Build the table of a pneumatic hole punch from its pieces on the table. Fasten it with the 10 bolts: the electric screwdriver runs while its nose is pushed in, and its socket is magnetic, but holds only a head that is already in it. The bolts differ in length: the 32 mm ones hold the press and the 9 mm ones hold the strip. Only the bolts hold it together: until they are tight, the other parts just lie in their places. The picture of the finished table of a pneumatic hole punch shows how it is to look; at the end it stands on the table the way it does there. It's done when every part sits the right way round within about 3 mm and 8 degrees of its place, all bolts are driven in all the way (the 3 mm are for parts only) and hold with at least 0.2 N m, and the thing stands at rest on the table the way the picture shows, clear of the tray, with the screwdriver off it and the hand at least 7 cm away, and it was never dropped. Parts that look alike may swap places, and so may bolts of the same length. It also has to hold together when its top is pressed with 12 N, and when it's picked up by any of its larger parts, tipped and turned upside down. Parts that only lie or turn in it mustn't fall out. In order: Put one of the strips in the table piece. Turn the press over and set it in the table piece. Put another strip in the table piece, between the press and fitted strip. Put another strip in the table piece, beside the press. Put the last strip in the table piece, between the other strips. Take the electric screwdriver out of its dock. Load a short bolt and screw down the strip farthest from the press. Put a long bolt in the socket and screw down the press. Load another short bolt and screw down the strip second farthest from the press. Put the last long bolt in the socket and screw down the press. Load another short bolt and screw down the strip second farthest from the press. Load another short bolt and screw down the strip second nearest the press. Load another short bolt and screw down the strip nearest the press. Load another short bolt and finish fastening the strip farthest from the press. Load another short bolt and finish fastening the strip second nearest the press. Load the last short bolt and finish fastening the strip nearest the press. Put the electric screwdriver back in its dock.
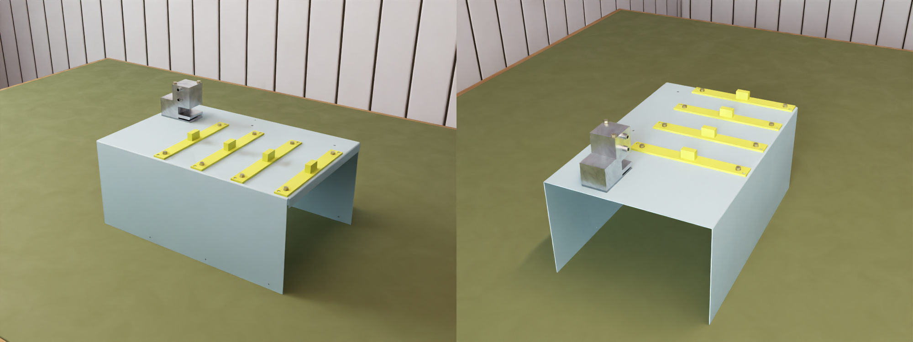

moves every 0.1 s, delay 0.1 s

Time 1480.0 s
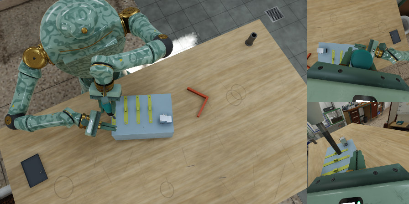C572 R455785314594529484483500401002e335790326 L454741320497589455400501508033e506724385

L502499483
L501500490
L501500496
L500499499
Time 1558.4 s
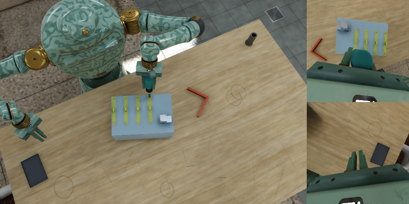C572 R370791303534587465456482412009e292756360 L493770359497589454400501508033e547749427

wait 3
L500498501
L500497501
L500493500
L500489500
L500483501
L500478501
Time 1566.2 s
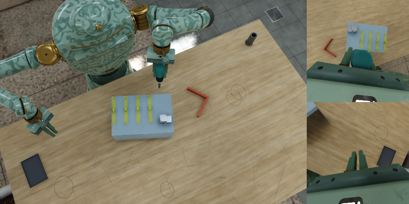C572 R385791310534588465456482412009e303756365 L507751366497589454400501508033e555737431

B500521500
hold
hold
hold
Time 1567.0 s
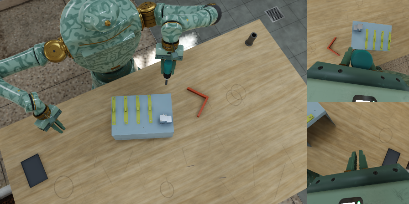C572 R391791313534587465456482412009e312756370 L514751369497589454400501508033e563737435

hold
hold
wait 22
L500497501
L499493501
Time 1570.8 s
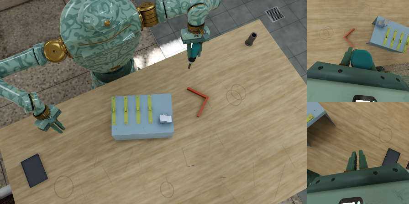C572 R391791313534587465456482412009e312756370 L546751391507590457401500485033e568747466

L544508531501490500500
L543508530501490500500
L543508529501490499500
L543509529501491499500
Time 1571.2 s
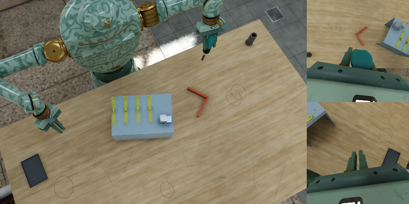C572 R391791313534587465456482412009e312756370 L565755404512591460404500471033e566755479

L543510530501491500500
L543510530501490499500
L543509530500490499500
L543507530500490499500
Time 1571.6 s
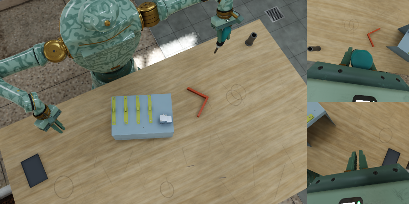C572 R391791313534587465456482412009e312756370 L586760418519591463410501456033e562761490

L544507532500490499500
L544508532500490499500e496508507
L543509531500490499500
L543510530500490499500
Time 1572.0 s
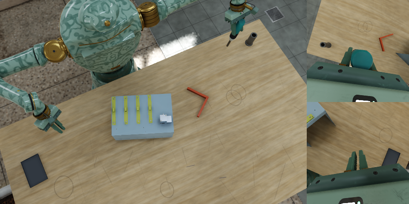C572 R391791313534587465456482412009e312757369 L605764432524591466417501444033e560764493

L541510530500491499500
L540510529499491498500
L541509530499490498500
L543509532499490498500
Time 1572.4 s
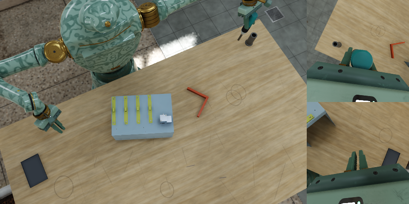C572 R391791313534587465456482412009e312757369 L623769444529590469426501433033e560765493

L542508531499490498500
L540508529500491498500
L536508525500492498500
L529507519499494498500
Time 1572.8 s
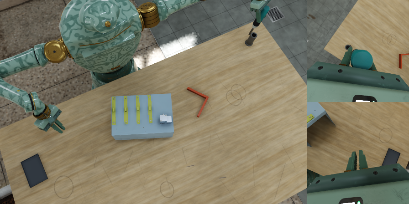C572 R391791313534587465456482412009e312757369 L641774457534590472435500424033e562762488

L519506512500496498500
L509506504
L502504500500499499500
hold
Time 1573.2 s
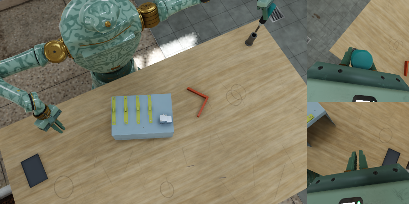C572 R391791313534587465456482412009e312757369 L648778461537589473439501421033e563761487

L499498500500500500500
hold
hold
hold
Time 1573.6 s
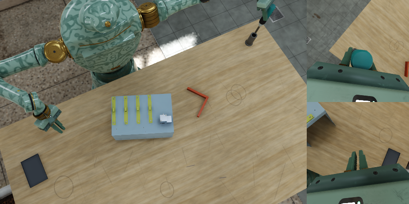C572 R391791313534587465456482412009e312757369 L648778461537589473439501420033e563761486

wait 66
L499499500
L499501500
L499504499
L498508499
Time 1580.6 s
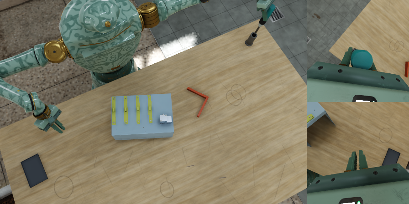C572 R391791313534587465456482412009e312757369 L648779461537589473439501420033e563761487

L498512499
L499518499
L500522499
L499525501500500501500
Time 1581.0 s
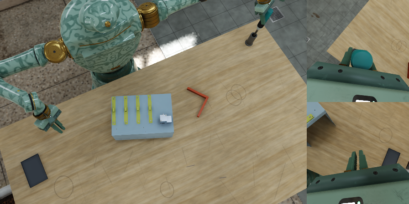C572 R391791313534587465456482412009e312757369 L648786460537589473439501420033e562763490

L499526501
L499525500
L500521500
L500515500
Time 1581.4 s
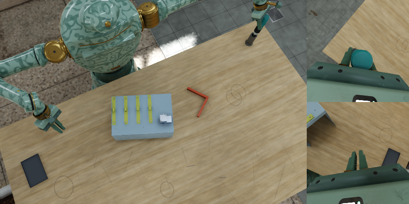C572 R391791313534587465456482412009e312757369 L648798460536589473439501420033e560765493

L499510500
L499506500
L499506501
L500507500
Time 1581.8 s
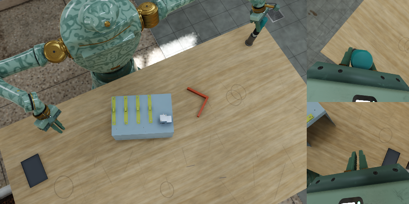C572 R390791313534587465456482412009e312757369 L648801460537589473439501420033e559766495

hold
hold
hold
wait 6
L500502500
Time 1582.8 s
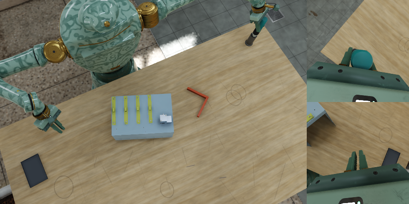C572 R390791313534587465456482412009e312757369 L648801460537589473440501420033e559766495

L501496499
hold
L499498499
L499499500
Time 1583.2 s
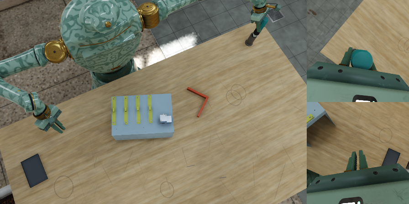C572 R391791313534587465456482412009e312757369 L648801459536589473439500420033e560765493

L501499502
L501499502
L498499503
L497499502
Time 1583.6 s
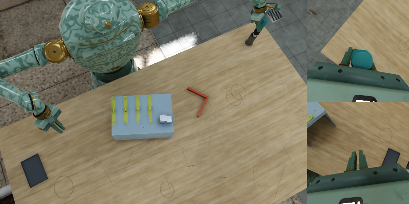C572 R391791313534587465456482412009e312757369 L648801460536589473439501420033e559765494

L496499501
L497499498
L499499498
L501499498
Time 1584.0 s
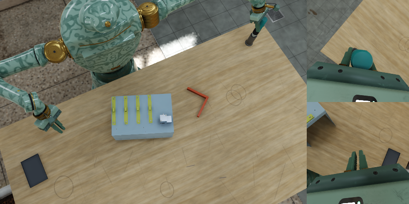C572 R391791313534587465456482412009e312757369 L647802460536589474440501420033e559765495

L502499498
L500500499
L499501500
L499502501
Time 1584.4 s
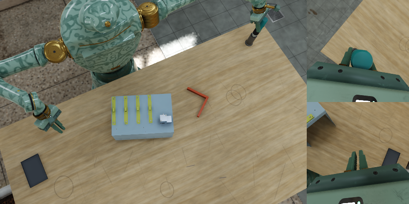C572 R391791313534587465456482412009e312757369 L648802460536590474439501420033e559765494

L500502500
L500501499
L499501499
hold
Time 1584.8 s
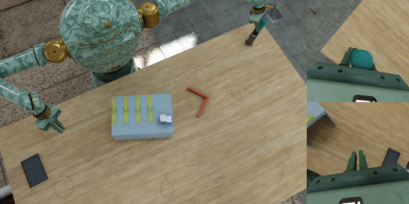C572 R391791313534587465456482412009e312757369 L648803460536590474439501420033e559765495

hold
hold
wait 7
L500500498499500500514
L500500498499500500513
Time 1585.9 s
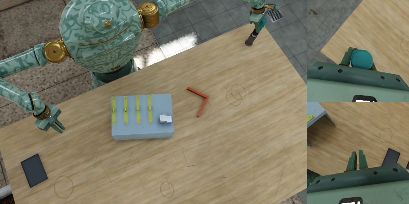C572 R391791313534587465456482412009e312757369 L648803461536590474440502420033e559765495

hold
hold
L498494503500500500521
L494483506
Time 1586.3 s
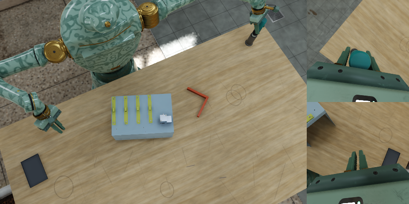C572 R391791313534587465456482412009e312757369 L648804460536589474439501420046e559765494

L490470508499500500505e497503504
Re500500500 L488460509
L488457508e500498500
L488460509
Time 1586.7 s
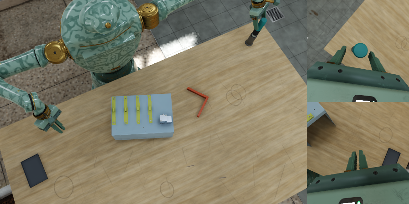C572 R391792313534588465456482412009e312758369 L644792463536589473439501420069e558765497

L491470508
L494480504
L496489503501500500504
hold
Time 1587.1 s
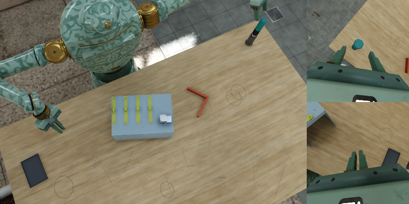C572 R391791313534587465456482412009e312758369 L640778466536589473439501420069e558764496

L500499501500500500497
hold
hold
hold
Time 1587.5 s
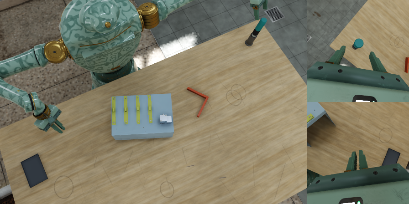C572 R391791313534587465456482412009e312758369 L640777466537589473440501420073e558764496

hold
hold
hold
hold
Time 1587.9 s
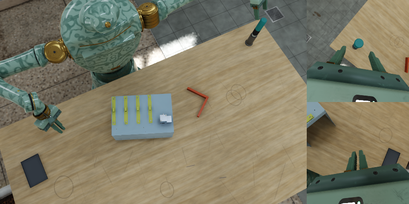C572 R391791313534587465456482412009e312758369 L640777466537589473440501420070e558764496

hold
hold
hold
hold
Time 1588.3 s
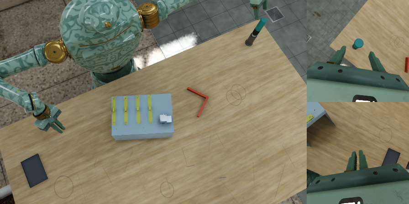C572 R391791313534587465456482412009e312758369 L640777466537589473439501420070e558764496

hold
hold
hold
hold
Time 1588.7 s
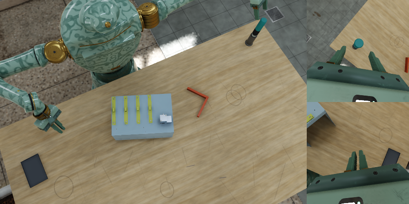C572 R391791313534587465456482412009e312758369 L640777466537589473439501420070e558764496

done
